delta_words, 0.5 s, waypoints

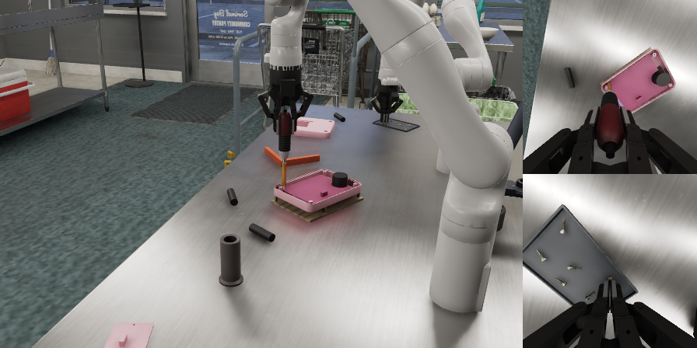R 471 551 1859, 0 100 0, -100 0 -9, 2. L 59 370 1188, 1 100 1, 100 -1 7, 29. Camera 579, 0 39 92, 100 0 0

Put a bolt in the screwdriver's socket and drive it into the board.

R left 14 up 24 near 20 tipnear 2 close 2 L up 1 close 10
